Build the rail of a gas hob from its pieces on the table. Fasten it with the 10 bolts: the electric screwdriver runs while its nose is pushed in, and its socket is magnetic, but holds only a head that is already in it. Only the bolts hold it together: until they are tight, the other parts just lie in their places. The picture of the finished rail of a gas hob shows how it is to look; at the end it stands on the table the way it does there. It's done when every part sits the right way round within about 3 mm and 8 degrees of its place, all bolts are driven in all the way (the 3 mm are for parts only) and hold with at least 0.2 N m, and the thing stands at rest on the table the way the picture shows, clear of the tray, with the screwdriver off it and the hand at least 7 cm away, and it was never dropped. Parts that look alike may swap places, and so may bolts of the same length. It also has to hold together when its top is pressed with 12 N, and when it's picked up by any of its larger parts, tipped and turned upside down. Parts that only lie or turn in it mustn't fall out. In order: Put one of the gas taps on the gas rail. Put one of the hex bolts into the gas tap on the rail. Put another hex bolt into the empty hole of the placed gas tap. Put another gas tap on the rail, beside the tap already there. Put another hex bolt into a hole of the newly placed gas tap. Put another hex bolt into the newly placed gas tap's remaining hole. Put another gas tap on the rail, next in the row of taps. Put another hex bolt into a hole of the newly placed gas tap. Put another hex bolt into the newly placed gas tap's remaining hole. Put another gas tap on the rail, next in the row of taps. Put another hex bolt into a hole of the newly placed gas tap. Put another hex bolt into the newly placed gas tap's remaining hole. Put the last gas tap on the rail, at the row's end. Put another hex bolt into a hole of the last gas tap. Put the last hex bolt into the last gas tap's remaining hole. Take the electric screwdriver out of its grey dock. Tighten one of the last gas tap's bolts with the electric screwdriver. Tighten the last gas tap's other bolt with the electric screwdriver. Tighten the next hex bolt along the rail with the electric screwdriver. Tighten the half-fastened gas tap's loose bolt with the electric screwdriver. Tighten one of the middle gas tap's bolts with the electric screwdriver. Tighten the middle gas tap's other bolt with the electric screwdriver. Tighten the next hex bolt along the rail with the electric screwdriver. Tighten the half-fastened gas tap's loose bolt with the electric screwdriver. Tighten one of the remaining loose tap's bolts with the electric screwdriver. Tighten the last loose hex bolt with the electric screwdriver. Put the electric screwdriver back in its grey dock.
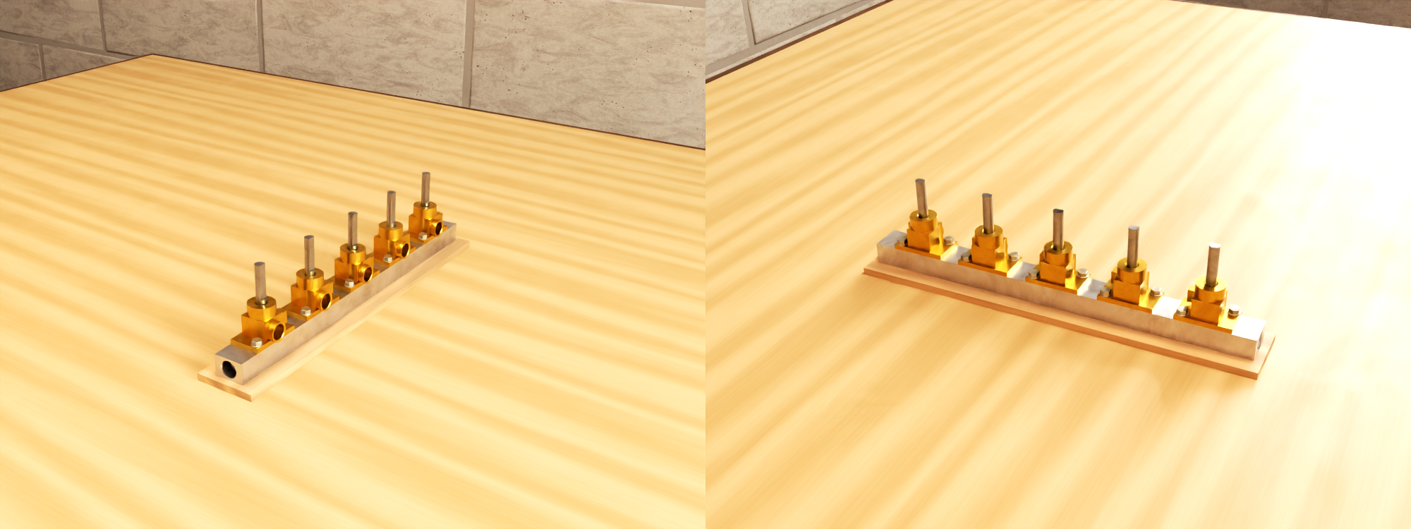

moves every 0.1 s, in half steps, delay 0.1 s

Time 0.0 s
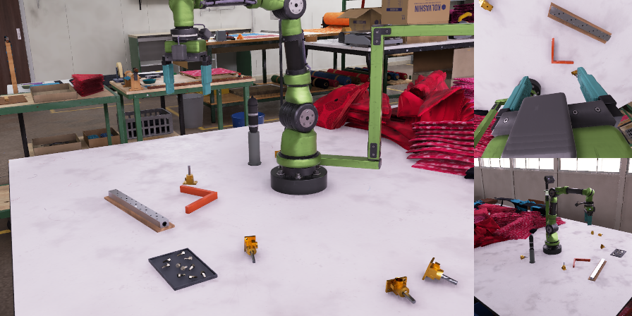C517 R469554584499600500407499536094e537502621

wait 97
R500502498500502500500
R497510494500510500500
R493522487502520500500
R490538479502534500500
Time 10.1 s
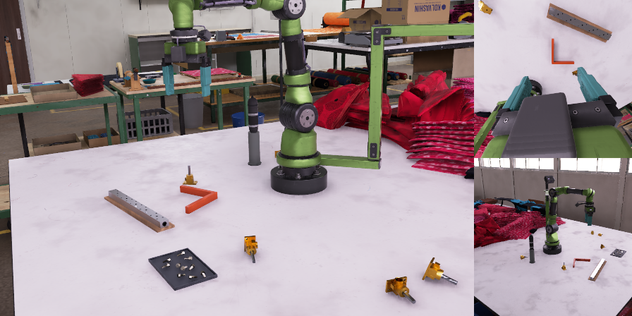C517 R468556583499600501410499543094e536503620

R487552471502548502500
R484566462504562504500
R480576456504572504500
R481582452502576504500
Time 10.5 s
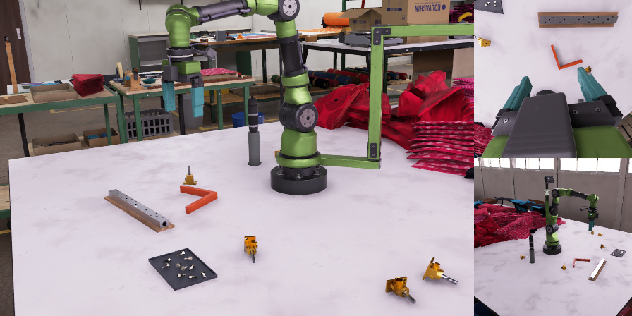C517 R465570575498600504436496577094e530504616

R481582450501578506500
R481584452501576508500
R483584452501576508500
R485584450501574508500
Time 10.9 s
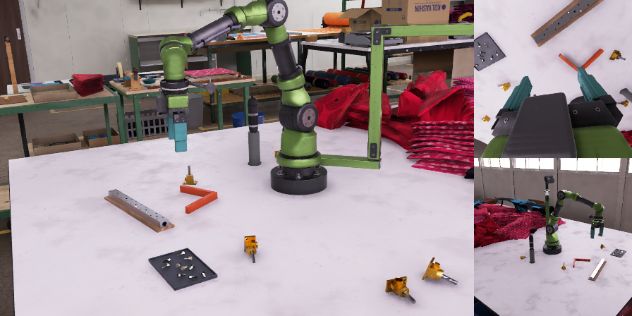C517 R461588564496600507487493599094e521507606

R487582449499572508500
R489582449499572510500
R491584449499572510500
R493584451499570510500
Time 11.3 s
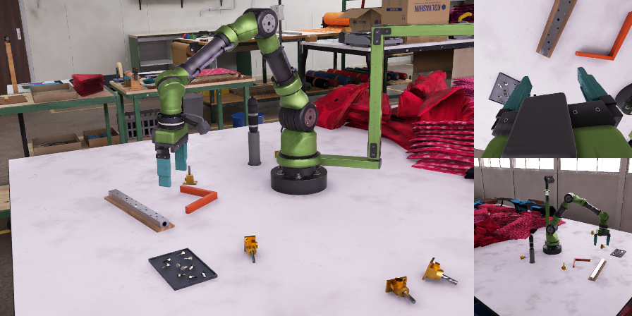C517 R458605553494599509539494592094e514514594

R494580453497566510500
R494568457497556510500
R495552465497544508500
R496536476497532506500
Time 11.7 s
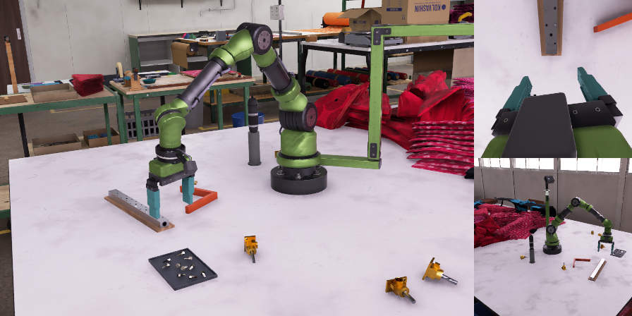C517 R457620544492599511573498568094e511523582

R500524484500520504500
R499512492
R500502498500502502500
hold
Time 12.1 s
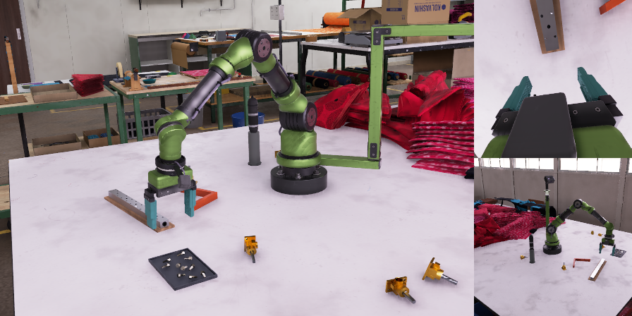C517 R457623542491599511579500561094e511525580

hold
R500500500
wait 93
R500496500
R500484500
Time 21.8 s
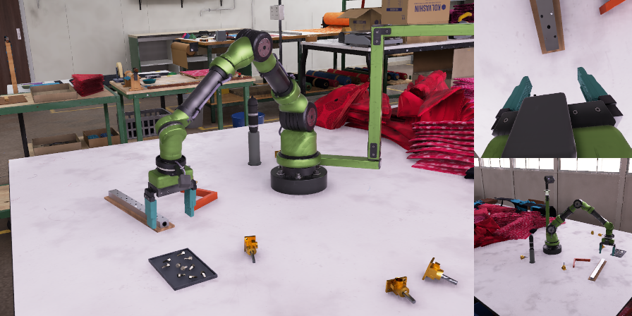C517 R457623542491599511579500561094e511525580

R507472495498500500500
R522466480496498498500
R544466464496496498460
R567468450494496497460
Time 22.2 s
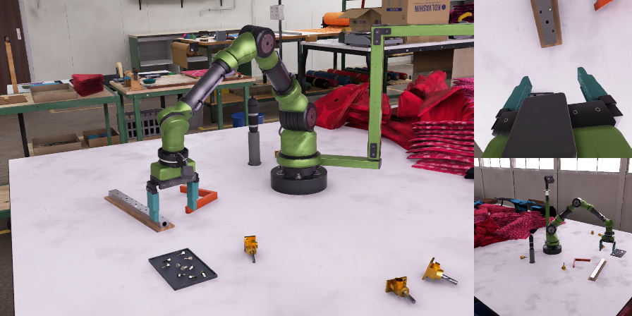C517 R462616538492599509578501562094e515522581

R586476442494496495460
R592482443494494495460e530486501
R594486447494494495470
R597488451493494493500
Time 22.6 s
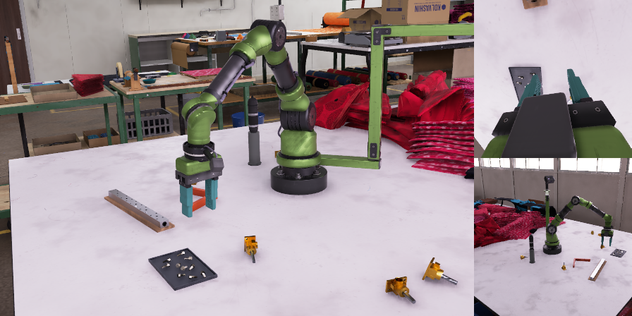C517 R481612526494600504576502565054e522519581

R597494455495494493500
R586496464495494493500
R569498474497496494500
R548498484498498496500
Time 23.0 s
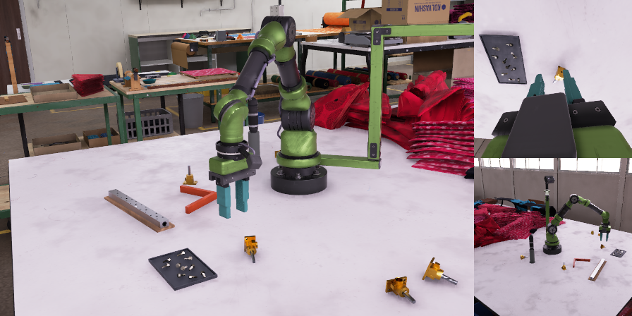C517 R499611519499600500573501568040e528517581

R531500491498498498500
R513500495
hold
hold
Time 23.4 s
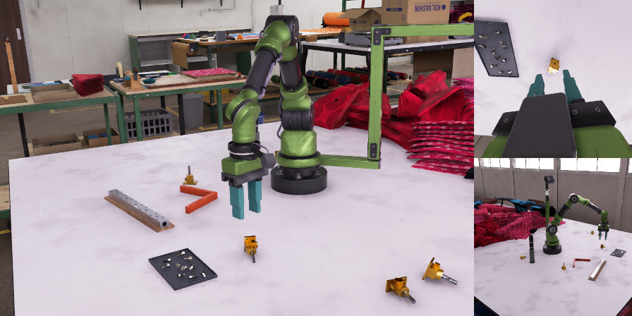C517 R503611517500600500573501569040e529517581

hold
R500500500
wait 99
R500504498504506500500
R501508494508512501479
R503518486512526501500
R508526479518540504500
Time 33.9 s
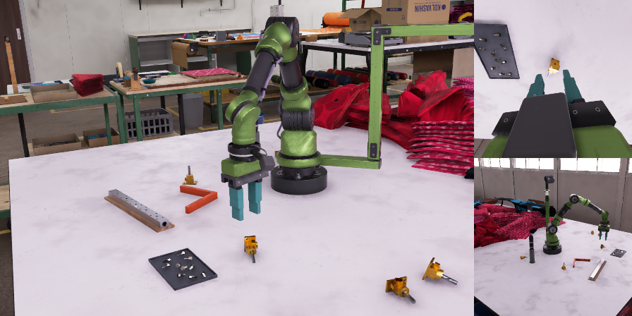C517 R503612516499600503577498564040e529520577

R509538473523550508500
R507544469527558513500
R507546471527554515500
R506542475521542514500
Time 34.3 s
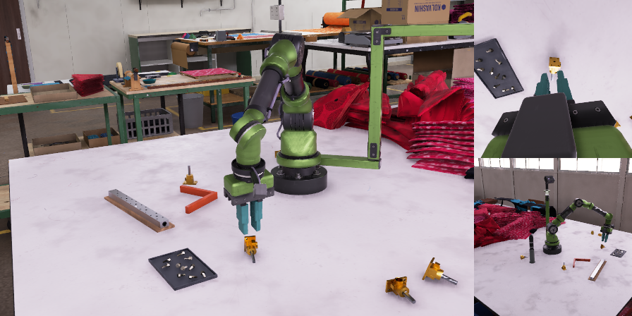C517 R504620510498598522596496529019e532534562

R504536482513526511500
R501528492506512505500
R500518498
R500508500498500500500
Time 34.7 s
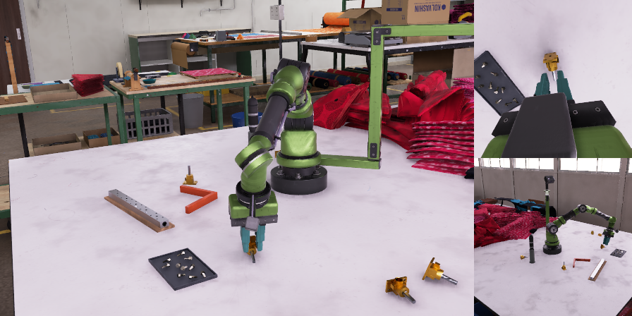C517 R505627507496595531599500512019e533543557

hold
hold
hold
hold
hold
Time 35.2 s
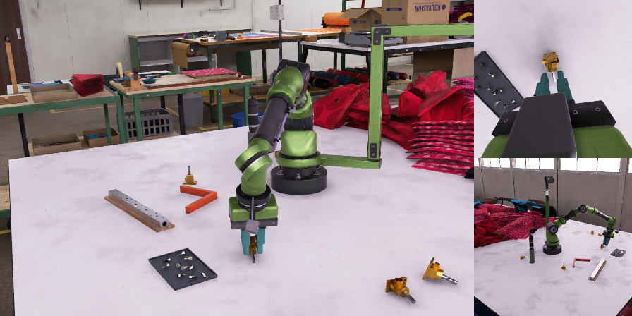C517 R505628507496595530599500513019e533542557

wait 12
R500502500
R500508500
R500516500
R500522500
R500522500
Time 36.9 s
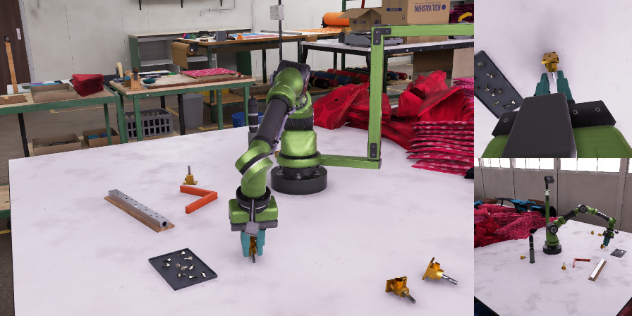C517 R505630507496595530599500513019e533544556

R500514500
hold
hold
R500500500500500500481
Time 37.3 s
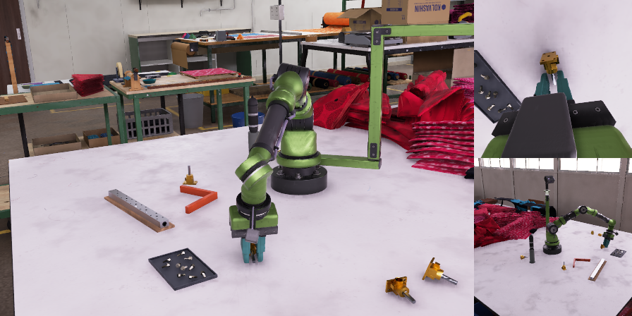C517 R505633507496595530599500513019e533544556

hold
hold
hold
hold
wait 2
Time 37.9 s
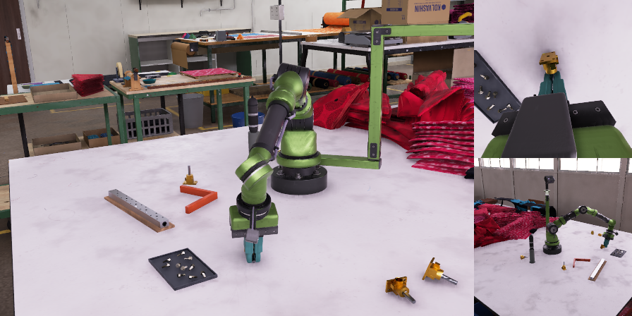C517 R505633507496595530599500512007e533544556

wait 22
R500496500
R500484500
R500470500500496500500
R492456503504484500500
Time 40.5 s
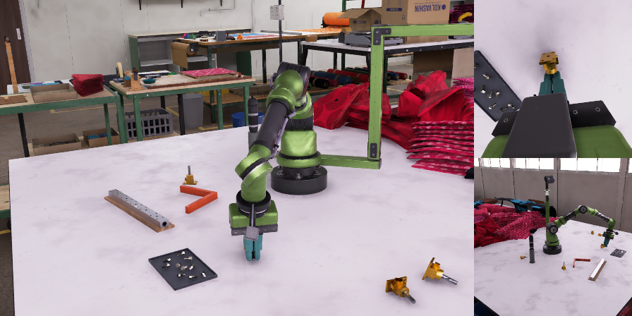C517 R505629507496595529599500514007e533543557

R477450510508468501500
R458460518514446499500
R443476529520430498500
R438484534526422497500
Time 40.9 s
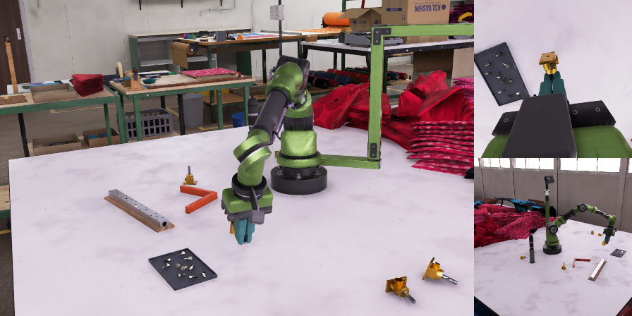C517 R497621511484592535588497548007e532540559

R436484536531422495500
R440484536537424493500
R442486539541426490500
R446486537546430486500
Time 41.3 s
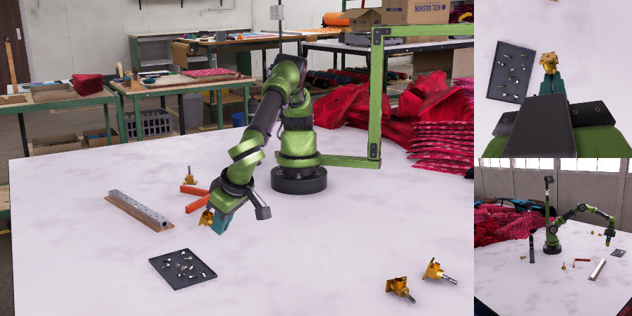C517 R484618519466583544548475584007e531539559

R448486539548434484500
R450486539552436483500e488506499
R448486539556440479500
R452486540559444476500
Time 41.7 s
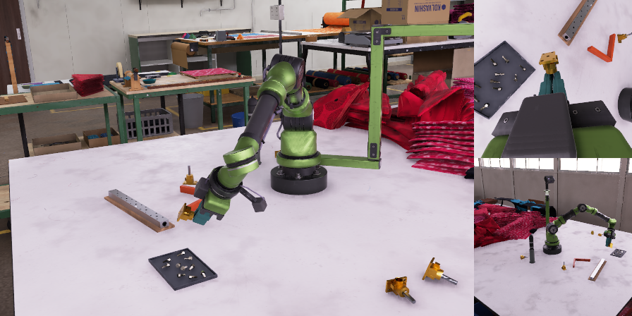C517 R473615527453570554502439580007e529540559

R454486540561448474500
R456488542563452472500
R456490544565456470500
R457488546567460468500
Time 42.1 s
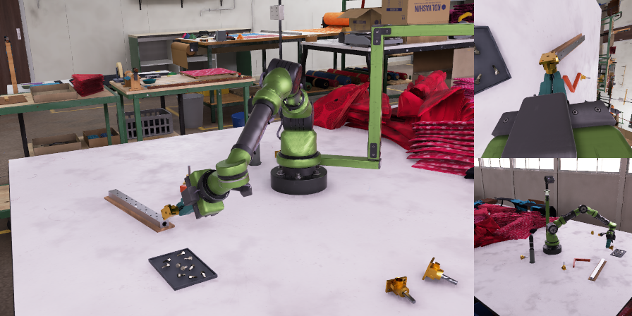C517 R463613536444553564464415539007e527543558

R459488546568464466500
R461488547568468462500
R464488545570472461500
R466490543572478461500
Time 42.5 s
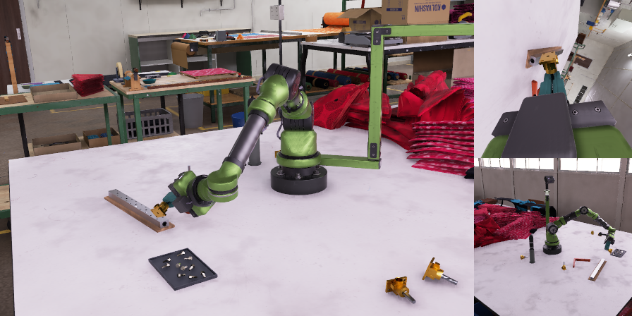C517 R455610546439533572438423484007e526546557

R470492541570482459500
R472492543570486457500
R474494546570490457500
R476496542564494460500
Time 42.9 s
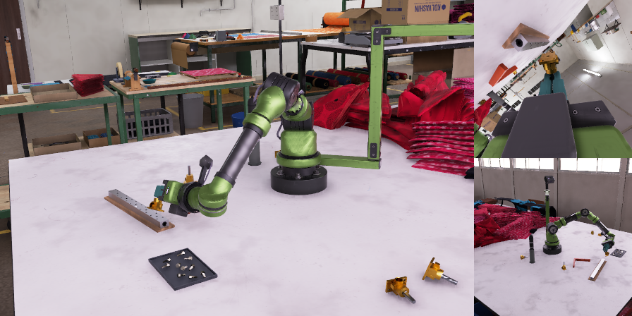C517 R449609556438513578424464446007e525552554

R479498534556498465500e486524495
R485510527541500474500
R492524517526500482500
R497528508
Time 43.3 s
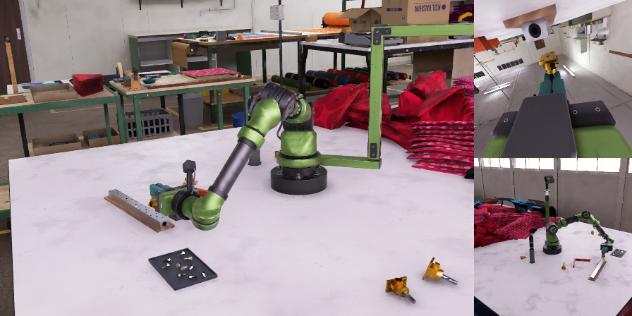C517 R445611561439500579421499439007e523557553

R500524502502500498500
R500514500
hold
R500500500
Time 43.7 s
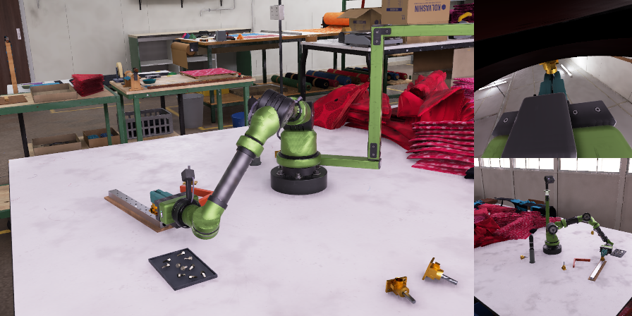C517 R445614562439500579421500439007e522560552

hold
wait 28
R500504500
R500510498500502498500
R500512498
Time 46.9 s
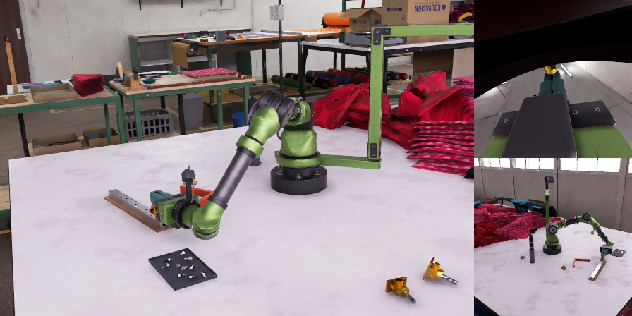C517 R445615562439500580420500439007e522560552

R500510500
R500508500
R500508498
R500510498
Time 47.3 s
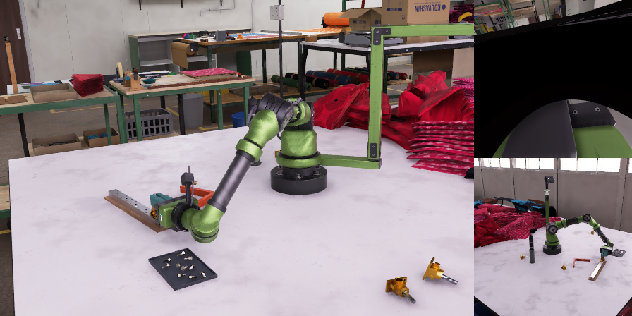C517 R445616562440499580420500440007e521562552

hold
hold
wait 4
R504508498
R506506499
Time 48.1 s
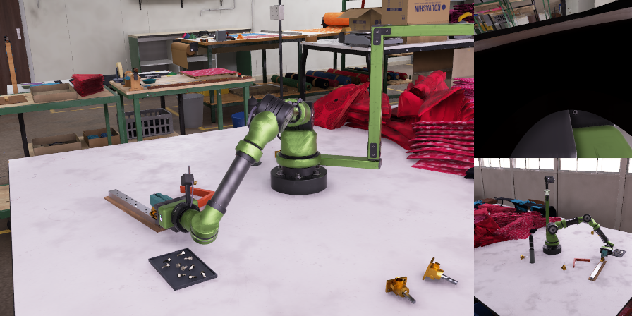C517 R445616562440499580420500440007e521562552

hold
hold
R502504500
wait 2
R500506502
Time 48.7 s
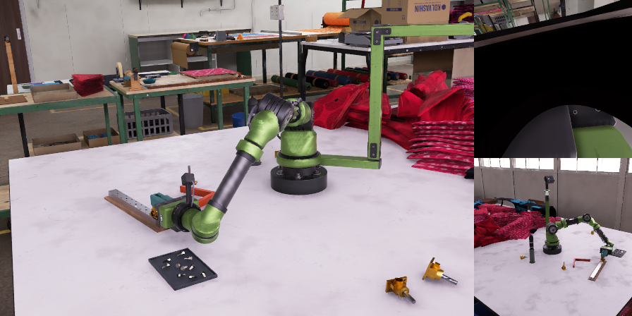C517 R445616562440499580420500440007e522562552

R498506500
hold
R500506498
hold
hold
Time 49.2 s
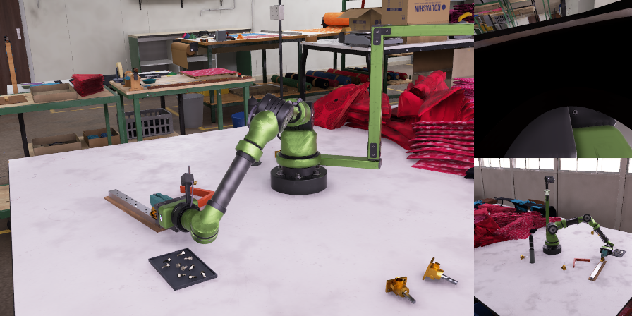C517 R445616561440499580420501440007e521562552

R502504496
hold
R502506498
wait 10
R502506502
R504504504
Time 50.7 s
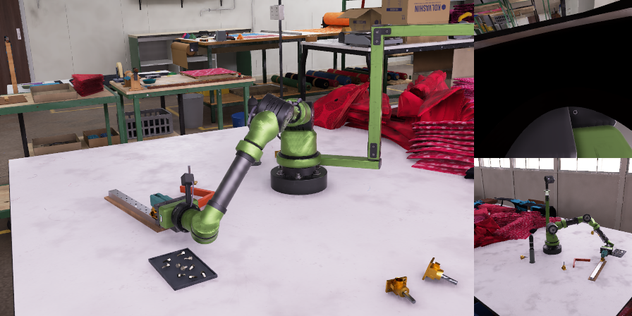C517 R445616561440499580420500440007e521562552

R503504506
hold
R500504502
R498504502
